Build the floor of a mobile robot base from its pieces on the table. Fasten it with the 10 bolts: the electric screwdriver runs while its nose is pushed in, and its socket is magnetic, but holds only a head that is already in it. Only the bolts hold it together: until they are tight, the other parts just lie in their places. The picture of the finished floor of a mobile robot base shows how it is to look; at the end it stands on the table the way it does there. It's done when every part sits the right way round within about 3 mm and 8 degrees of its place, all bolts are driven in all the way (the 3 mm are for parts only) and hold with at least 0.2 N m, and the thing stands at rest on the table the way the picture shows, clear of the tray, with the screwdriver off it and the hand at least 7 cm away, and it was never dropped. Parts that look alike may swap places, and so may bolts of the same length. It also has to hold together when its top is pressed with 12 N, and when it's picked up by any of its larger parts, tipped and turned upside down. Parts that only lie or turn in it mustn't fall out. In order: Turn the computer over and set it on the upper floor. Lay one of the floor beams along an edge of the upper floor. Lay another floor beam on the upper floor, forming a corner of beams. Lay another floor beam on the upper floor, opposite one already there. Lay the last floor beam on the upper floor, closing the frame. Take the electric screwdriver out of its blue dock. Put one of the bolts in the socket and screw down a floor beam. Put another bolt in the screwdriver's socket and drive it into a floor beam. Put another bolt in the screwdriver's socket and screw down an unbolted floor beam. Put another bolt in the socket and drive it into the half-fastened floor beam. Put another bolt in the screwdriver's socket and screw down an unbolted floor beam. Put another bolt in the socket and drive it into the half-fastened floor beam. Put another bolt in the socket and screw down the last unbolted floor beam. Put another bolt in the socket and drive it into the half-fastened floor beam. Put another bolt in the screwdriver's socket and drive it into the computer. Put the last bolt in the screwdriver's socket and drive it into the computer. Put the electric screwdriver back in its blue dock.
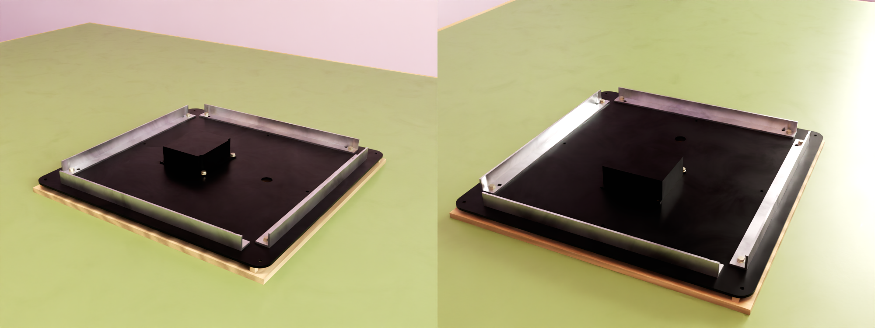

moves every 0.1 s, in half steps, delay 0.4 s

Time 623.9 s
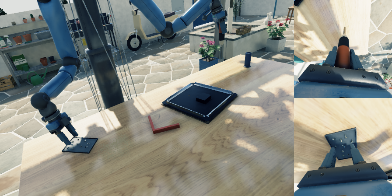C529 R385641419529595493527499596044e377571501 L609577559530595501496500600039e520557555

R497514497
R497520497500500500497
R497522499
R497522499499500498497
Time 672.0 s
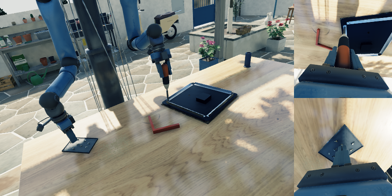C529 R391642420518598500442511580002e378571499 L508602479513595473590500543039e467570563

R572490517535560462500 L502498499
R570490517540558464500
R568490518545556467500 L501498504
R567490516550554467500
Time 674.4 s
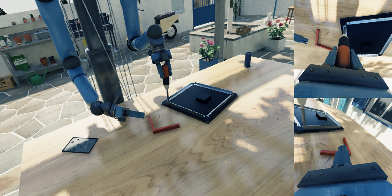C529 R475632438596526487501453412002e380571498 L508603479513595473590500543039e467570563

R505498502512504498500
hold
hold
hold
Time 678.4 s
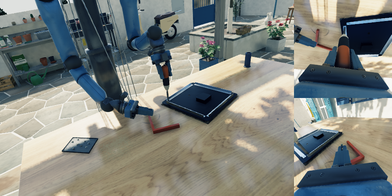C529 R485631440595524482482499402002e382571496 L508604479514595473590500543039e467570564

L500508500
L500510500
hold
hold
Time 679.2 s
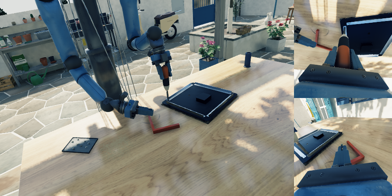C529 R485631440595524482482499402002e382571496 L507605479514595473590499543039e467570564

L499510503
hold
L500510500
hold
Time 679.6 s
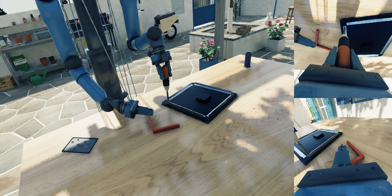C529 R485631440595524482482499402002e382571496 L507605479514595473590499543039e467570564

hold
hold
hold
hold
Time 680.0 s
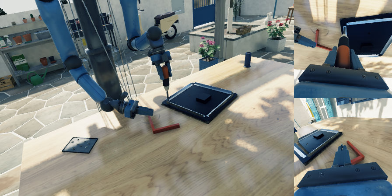C529 R485631440595524482482499402002e382571496 L507605479514595473590499543039e467570564

hold
hold
hold
hold
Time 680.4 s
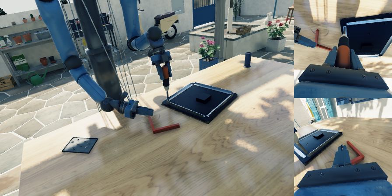C529 R485631440595524482482499402002e382571496 L507605479514595473590499543039e467570564

hold
hold
hold
hold
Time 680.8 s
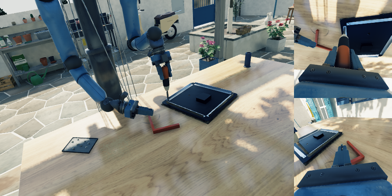C529 R485631440595524482482499402002e382571496 L507605479514595473590499543039e467570564

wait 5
L500502500
L499498503
L501496502
L500496500
hold
hold
L500500500
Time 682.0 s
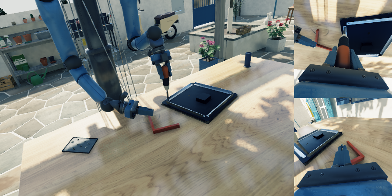C529 R485631440595524482482499402002e382571496 L508604479514595473590499543039e467570564

L500506500
L500510500
L501512502
hold
hold
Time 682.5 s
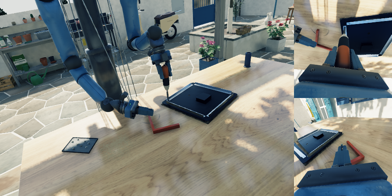C529 R485631440595524482482499402002e382571496 L508604479513595473590500543039e467570564

hold
hold
hold
hold
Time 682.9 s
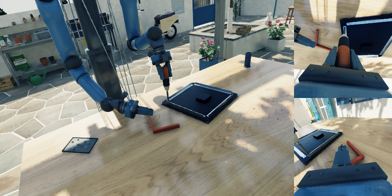C529 R485631440595524482482499402002e382571496 L508605479514595473590500544039e467570564

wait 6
L500504500
L500496500
L500486500
L500476500
L495458493500502500500
L486448479500506500500
L475446460500512500500
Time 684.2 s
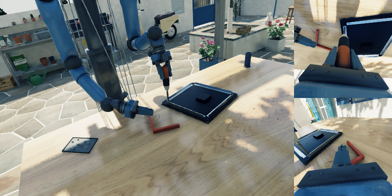C529 R485631440595524482482499402002e382571496 L508604479513595473590500543039e467570564

L467448438500520500500
L462452424500526500500
L461454421500526500500
L461456421498524501500
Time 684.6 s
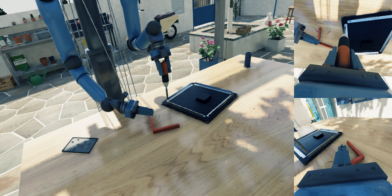C529 R485631440595524482482499402002e382571496 L506595475512595473591500540039e470571557

L458460419498524501500
L456468420500520500500
L458484426
L465498438
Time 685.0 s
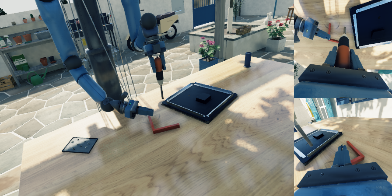C529 R485631440595524482481499402002e382571496 L498585459507596471597499523039e475570540

L475502456498502501500
L487498475
L495498491
hold
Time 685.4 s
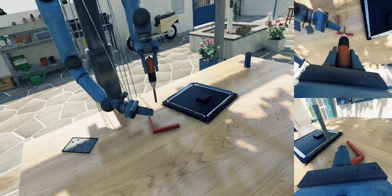C529 R485631440595524482481499402002e382571496 L488581441504596471599499512039e476566525

hold
hold
hold
hold
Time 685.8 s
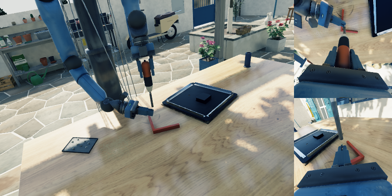C529 R485631440595524482482499402002e382571496 L486581436504595470599500511039e476565522

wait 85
L499498503
L496502506
L496506506
L497510503
L499508503
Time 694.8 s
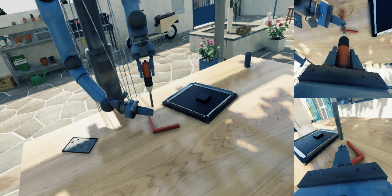C529 R485631440595524482482499402002e382571496 L486581436504595470599500511039e476566523

L499504503
hold
L500500500
L500498500
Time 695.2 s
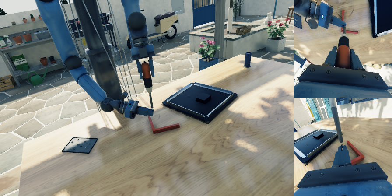C529 R485631440595524482482499402002e382571496 L485583437504595470599500511039e475566524

hold
hold
hold
hold
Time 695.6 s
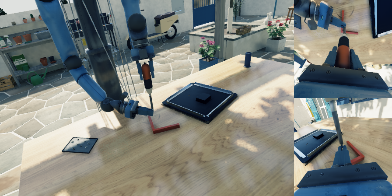C529 R485631440595524482482499402002e382571496 L485584437504595470599500511039e475566524

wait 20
L501498502
L501502502
L501504502
L499504503
L499504503
L498504501
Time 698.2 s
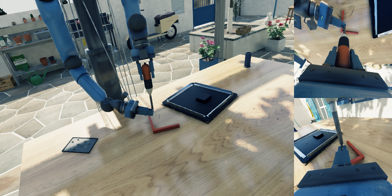C529 R485631440595524482482499402002e382571496 L485585437504595470599500511039e475566525

R500496500499500496500 L500506500
R502494499499500492500 L500506500
R504494499497500486500 L498506501
R504494499496500482500 L498506501
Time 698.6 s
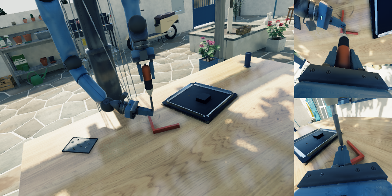C529 R485632440595524482481499402002e382571496 L485586437504595470599500511039e475567525

R504494499497500480500 L498506501
R504494499496500478500
R504494499495500481500
R503494501496500484500 L498504501
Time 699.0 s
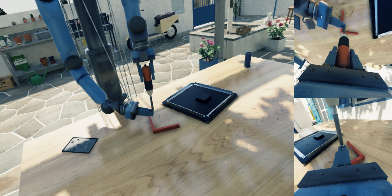C529 R485632440597516481481499402002e385570494 L485586437504595470599499511039e475567525

R503494501498500488500
L498502501
hold
L499504503
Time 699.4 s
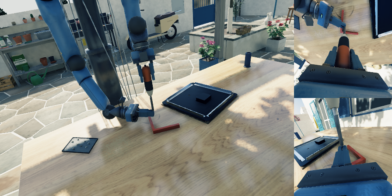C529 R486631440598502481481499402002e391569487 L485587437504595470599499511039e475567526

L499502503
L497496503
L497494503
hold
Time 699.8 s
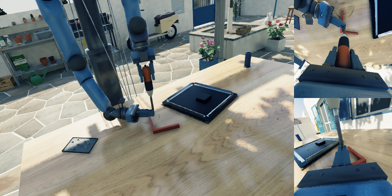C529 R486631440598500481481499402002e393568486 L485587437504595470599499511039e475567525

hold
hold
hold
hold
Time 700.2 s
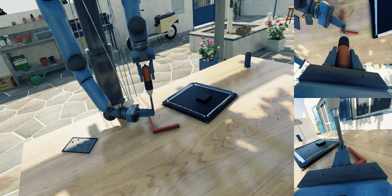C529 R486631440598500481481499402002e393568486 L485586437505595470599499511039e475567526

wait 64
R500500500500500500515
R500500500500500500507
hold
hold
hold
hold
R496500501 L503494501
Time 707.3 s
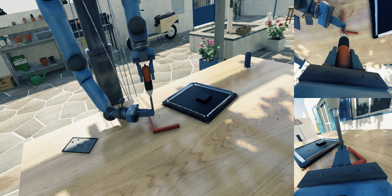C529 R486631440598499481481499402002e393568486 L485586437504595470599499511039e475567526

R489500504 L503482501499498498500
R474498505498498501500 L513476502499496498500
R452498502494492502500 L540486500500492500500
R434498499489484506500 L570500500500486500500
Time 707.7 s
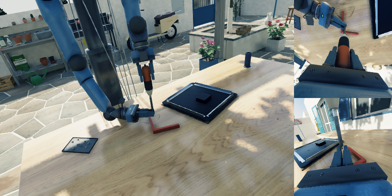C529 R486631440598500481481499402008e393568486 L485586437504595470599500511039e475567525

R421502493481474511500 L589510500500480500500
R412506487476466517500 L598512501500478500500
R407508485478466523500 L601512497500478500500
R405510483478468527500 L600512496499478498500
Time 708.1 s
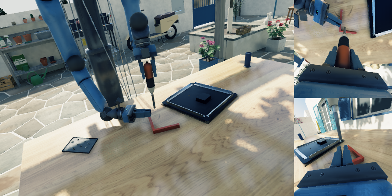C529 R478631440599501485485496401008e386570489 L492584437505595470599499516039e478566524

R403514480479470535500 L600514500499478498500
R402516476481476541500 L601514502500478500500
R400516477485480546500 L603514501500478500500
R401514478486486550500 L596514501499480498500
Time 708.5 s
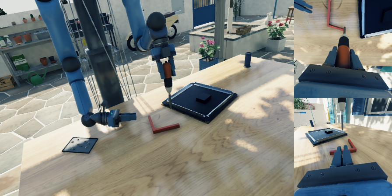C529 R458633437599515508511480403008e381570489 L514587437510595472595500532039e484564521

R400516477486492556500 L578520499499484498500
R398516475488496560504 L555526499500488500500
R395514474489502564500 L527524499500492500500
R394514470490510565500 L508518499
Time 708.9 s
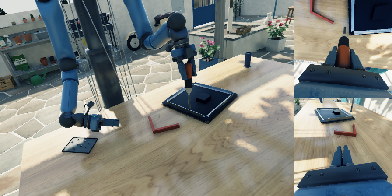C529 R436636432586547520534475410008e378570491 L536591437515595474588500547039e492561518

R394512470490518567500 L500508500
R396508472490522567500
R408504474492522560500
R424504479493522551500
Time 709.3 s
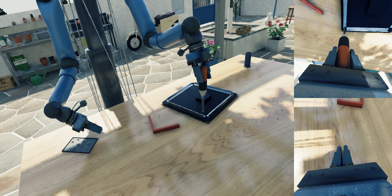C529 R413640426556582514544485411012e378571496 L547597436517595475584500554039e495560517

R447504483494516536500
R471502489497508520500
R486500497499504509500
hold
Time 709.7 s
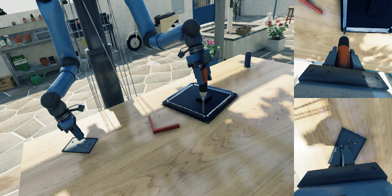C529 R393641421518598503534497406012e378571497 L547598437517595475584499554039e495560517

hold
hold
hold
hold
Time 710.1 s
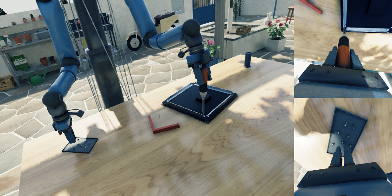C529 R385642418500600500526500403012e378571497 L547598436517595475584499554039e495560517

hold
hold
hold
hold
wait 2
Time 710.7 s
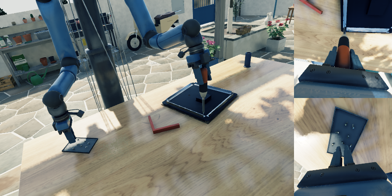C529 R385642418500600500526500403012e378571497 L547598436517595475584499554039e495560517

hold
hold
hold
hold
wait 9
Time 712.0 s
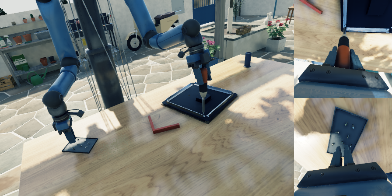C529 R385642418500600500526500403012e378571497 L547598436517595475584499554039e495560517

hold
hold
hold
hold
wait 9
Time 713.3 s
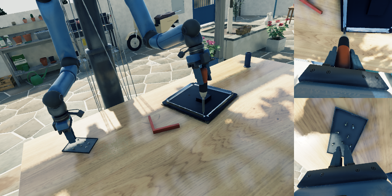C529 R385642418500600500526500403012e378571497 L547598436517595475584499554039e495560517

hold
hold
hold
hold
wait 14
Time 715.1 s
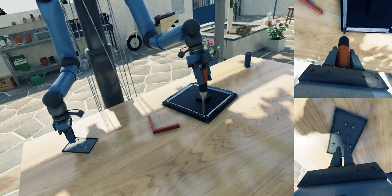C529 R385642418500600500526500403012e378571497 L547598436517595475584499554039e495560517

hold
hold
hold
hold
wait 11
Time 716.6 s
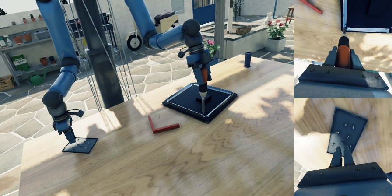C529 R385642418500600500526500403012e378571497 L547598436517595475584499554039e495560517

hold
hold
hold
hold
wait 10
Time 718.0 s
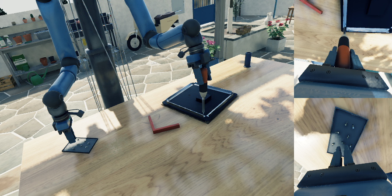C529 R385642418500600500526500403012e378571497 L547598436517595475584499554039e495560517

hold
hold
hold
hold
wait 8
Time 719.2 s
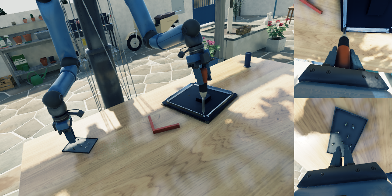C529 R385642418500600500526500403012e378571497 L547598436517595475584499554039e495560517

hold
hold
hold
hold
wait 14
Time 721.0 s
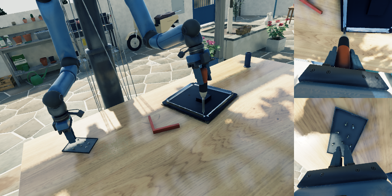C529 R385642418500600500526500403012e378571497 L547598436517595475584499554039e495560517

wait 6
R500504500 L499498503
R500516500501500502500 L498502505
R499524498 L498504505
R499524498 L498508505
R499520498 L499508503
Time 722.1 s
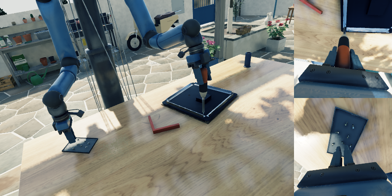C529 R385642418500600500526500403012e378571497 L547598437517595475584499554039e495560517

R500516500 L498506501
R500510500
R500504500 L498498501
R500502500500500500497
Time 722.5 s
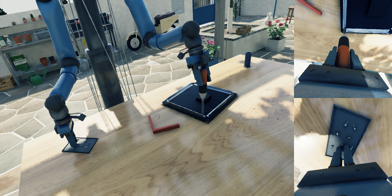C529 R385647418499600500526501404012e378571496 L547600437517595475584499554039e494561518

hold
hold
hold
hold
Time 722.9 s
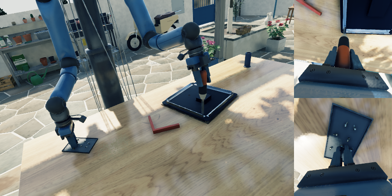C529 R385649418499600500526500404012e378571495 L547601437517595475584499554039e494561518

R499502503500500500497
hold
hold
hold
hold
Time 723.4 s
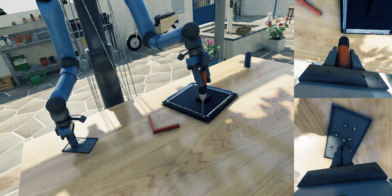C529 R385649418499600500526500404001e378571495 L547601437517595475584499554039e494561518

hold
hold
hold
hold
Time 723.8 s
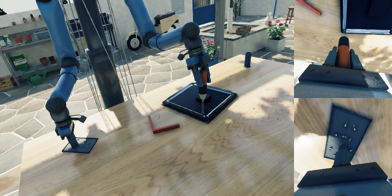C529 R385649418499600500526500404000e378571495 L547601437517595475584499554039e494561518

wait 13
R499502503503500501512
L497498499
R499500503500500500500 L497500497
R498490501 L497500499
R499482498 L500500500
R499478498
R498480501 L499498503
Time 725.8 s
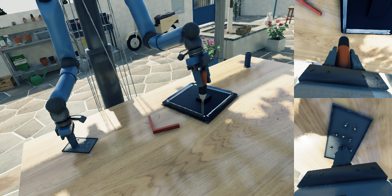C529 R385649418499600501526501403012e378571495 L546601437517595475584499554039e494561518

R498488501
L496498501
L497498499
L501498497
